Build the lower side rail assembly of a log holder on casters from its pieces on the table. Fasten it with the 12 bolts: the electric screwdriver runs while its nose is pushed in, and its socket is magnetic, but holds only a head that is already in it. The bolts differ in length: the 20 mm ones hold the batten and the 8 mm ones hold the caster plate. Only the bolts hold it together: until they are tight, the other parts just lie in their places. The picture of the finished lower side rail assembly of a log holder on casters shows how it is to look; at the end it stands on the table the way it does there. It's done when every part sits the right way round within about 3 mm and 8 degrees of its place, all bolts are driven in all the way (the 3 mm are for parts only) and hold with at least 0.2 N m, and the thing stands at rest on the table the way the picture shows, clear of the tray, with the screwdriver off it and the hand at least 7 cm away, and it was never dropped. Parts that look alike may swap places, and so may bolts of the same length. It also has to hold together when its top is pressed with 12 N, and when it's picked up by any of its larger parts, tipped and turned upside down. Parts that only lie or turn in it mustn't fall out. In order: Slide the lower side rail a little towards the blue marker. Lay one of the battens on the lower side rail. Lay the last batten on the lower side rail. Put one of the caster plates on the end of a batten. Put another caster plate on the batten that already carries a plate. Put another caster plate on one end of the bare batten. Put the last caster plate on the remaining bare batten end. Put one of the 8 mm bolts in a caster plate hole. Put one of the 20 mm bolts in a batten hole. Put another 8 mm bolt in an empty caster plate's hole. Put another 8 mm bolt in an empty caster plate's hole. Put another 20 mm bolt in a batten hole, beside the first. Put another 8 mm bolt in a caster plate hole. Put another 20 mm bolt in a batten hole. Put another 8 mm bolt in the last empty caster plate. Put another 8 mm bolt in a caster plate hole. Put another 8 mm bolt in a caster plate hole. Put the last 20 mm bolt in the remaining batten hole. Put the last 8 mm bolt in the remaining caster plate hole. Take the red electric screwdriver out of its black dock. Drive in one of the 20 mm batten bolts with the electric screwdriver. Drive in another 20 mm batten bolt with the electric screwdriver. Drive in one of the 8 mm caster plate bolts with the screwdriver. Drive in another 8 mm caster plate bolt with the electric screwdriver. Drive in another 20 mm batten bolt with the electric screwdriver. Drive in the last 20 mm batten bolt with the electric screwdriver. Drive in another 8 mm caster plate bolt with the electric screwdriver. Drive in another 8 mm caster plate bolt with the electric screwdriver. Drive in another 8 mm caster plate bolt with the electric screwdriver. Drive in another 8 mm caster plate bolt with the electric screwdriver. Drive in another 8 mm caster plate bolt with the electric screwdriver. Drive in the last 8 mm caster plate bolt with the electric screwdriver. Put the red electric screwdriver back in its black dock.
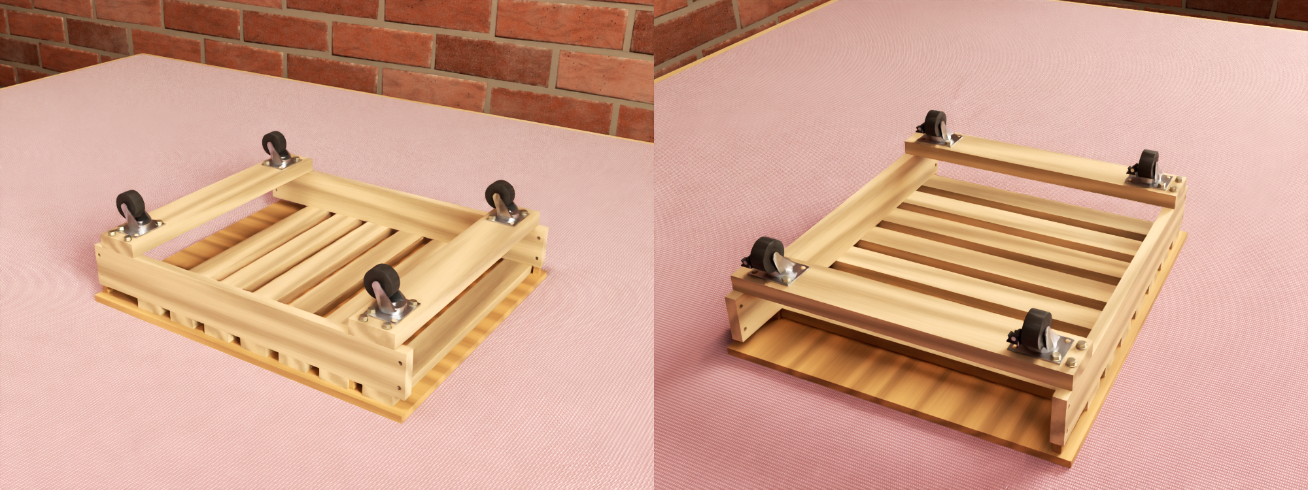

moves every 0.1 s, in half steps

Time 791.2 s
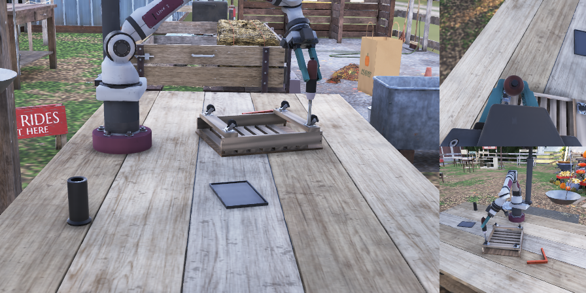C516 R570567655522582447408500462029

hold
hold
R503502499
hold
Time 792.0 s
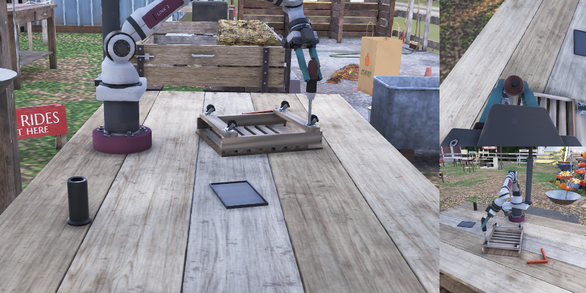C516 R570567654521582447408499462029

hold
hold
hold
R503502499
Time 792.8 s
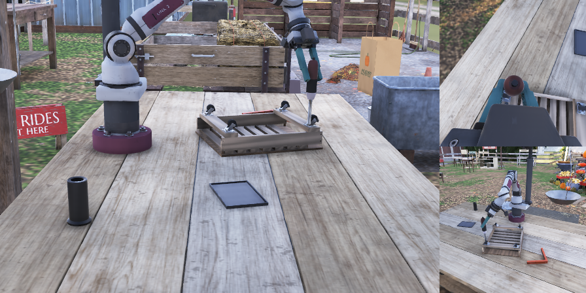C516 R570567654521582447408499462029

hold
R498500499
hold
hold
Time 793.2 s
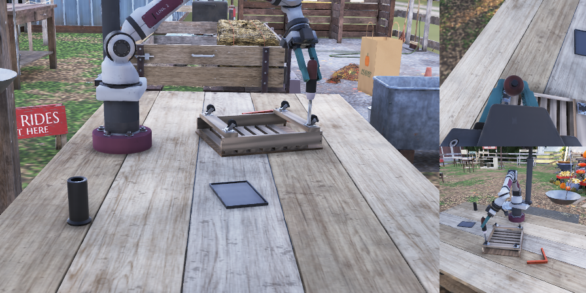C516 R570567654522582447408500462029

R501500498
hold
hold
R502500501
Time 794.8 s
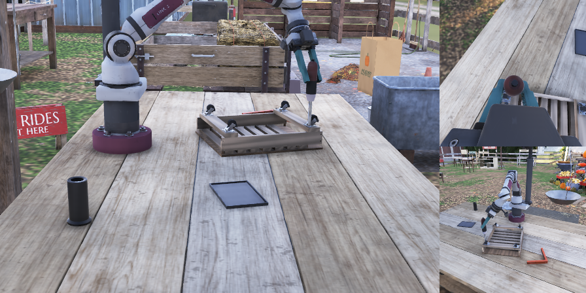C516 R570568654522582446407500462029

hold
hold
hold
hold
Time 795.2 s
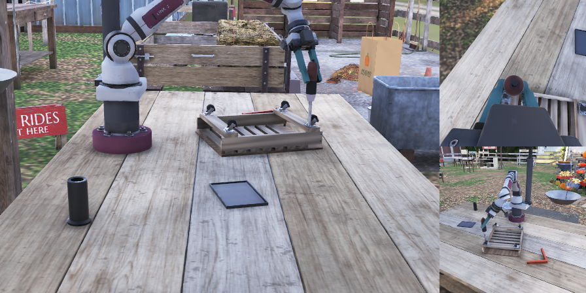C516 R570568654522582446408500462029

hold
hold
hold
hold
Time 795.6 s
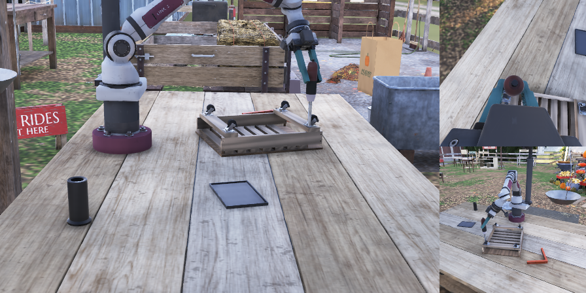C516 R570568654522582447408500462029

hold
hold
hold
R498506499
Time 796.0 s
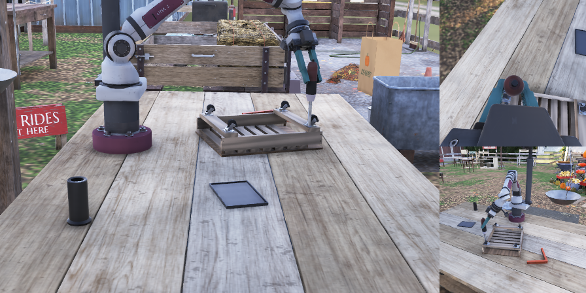C516 R570569654522582447407500462029

R498508499
R500510500
hold
hold
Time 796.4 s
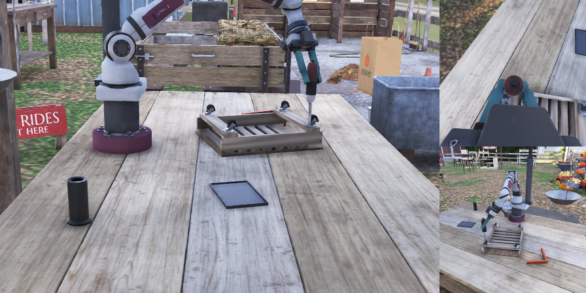C516 R570569654522581446407500462029

hold
R500508500
R500510500
hold
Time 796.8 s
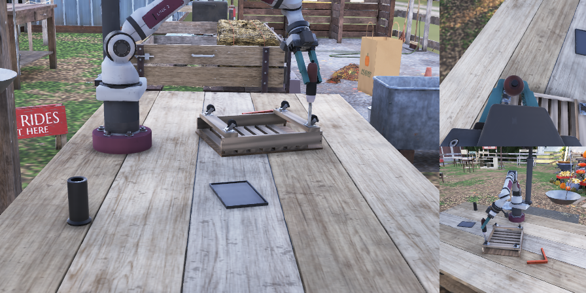C516 R570569654522581446407500462029

R499508497
R499508497
hold
R500510500
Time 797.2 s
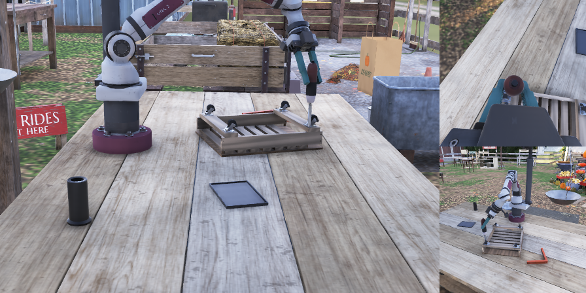C516 R570569654522582447408500462029

hold
hold
hold
hold
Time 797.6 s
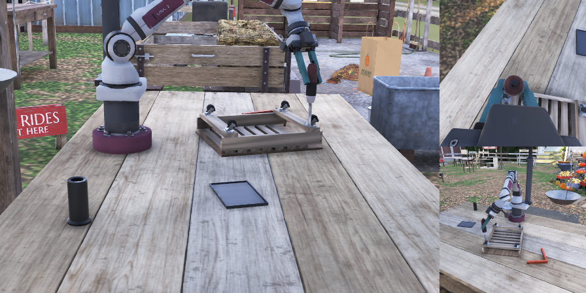C516 R570570654522581446408500461029

hold
hold
hold
hold
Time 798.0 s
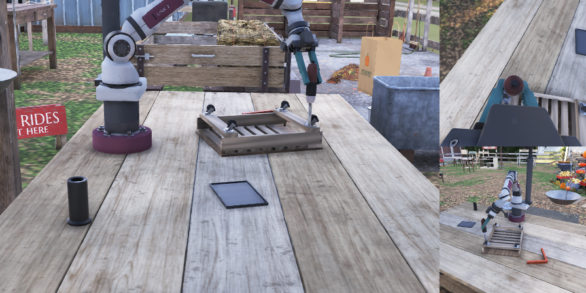C516 R570570654522581446408500462029

hold
hold
hold
hold
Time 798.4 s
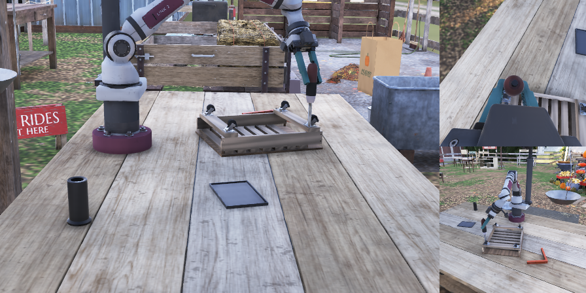C516 R570570654522581446408500462029

hold
hold
hold
hold
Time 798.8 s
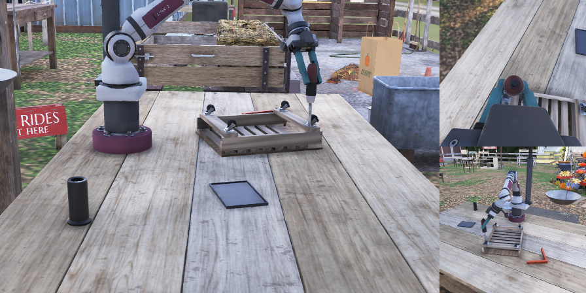C516 R570570654522581446408500462029

hold
hold
hold
hold
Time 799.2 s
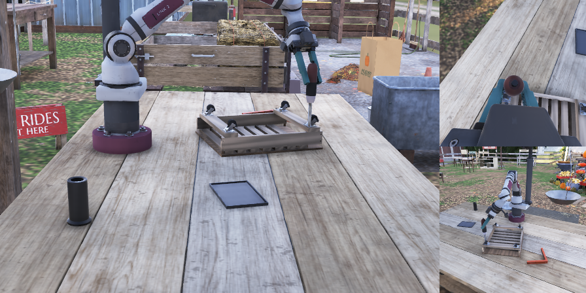C516 R570570654522581446408500462029

hold
hold
hold
hold
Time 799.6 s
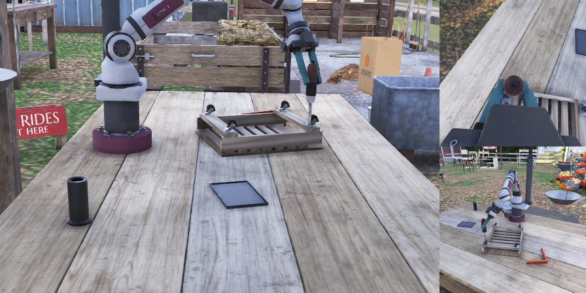C516 R570570654522581446408500462029

hold
hold
hold
hold
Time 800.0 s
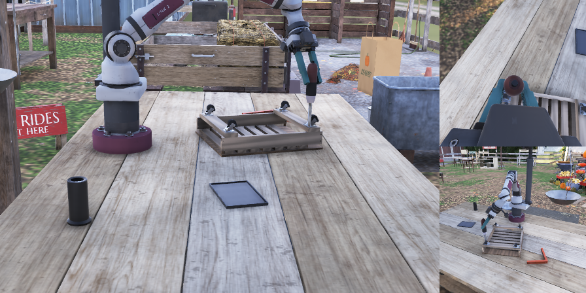C516 R570570654522581446408500462029

hold
hold
hold
hold
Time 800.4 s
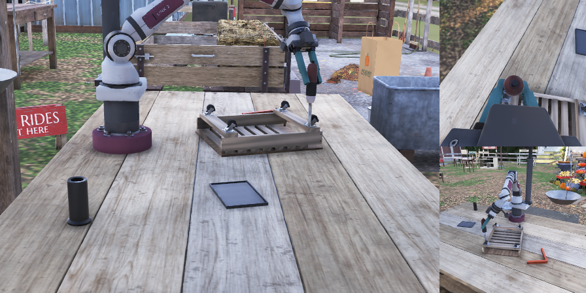C516 R570570654522581446408500462029

hold
hold
hold
hold
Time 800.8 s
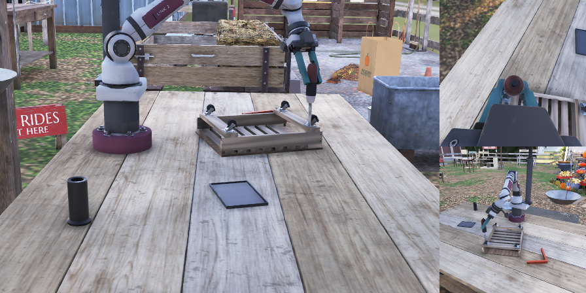C516 R570570654522581446408500462029

hold
hold
hold
hold
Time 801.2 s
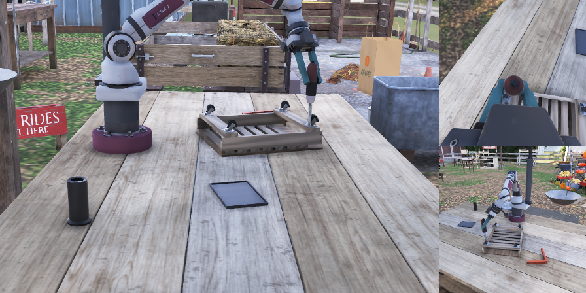C516 R570570654522581446408500462029

R496492498501500498500
R487450496504500491500
R478430491505504489500
R474450489505510494500
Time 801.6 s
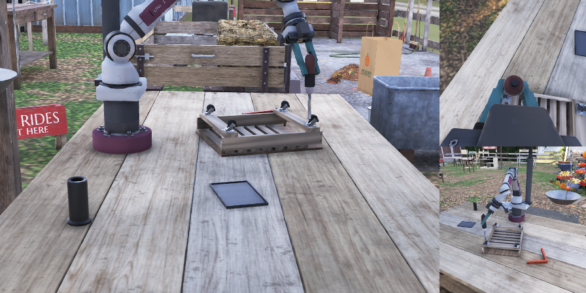C516 R568563654526581448408505462029

R470482483504522500500
R457496474506536501500
R441498466508548502500
R426498466510558503500
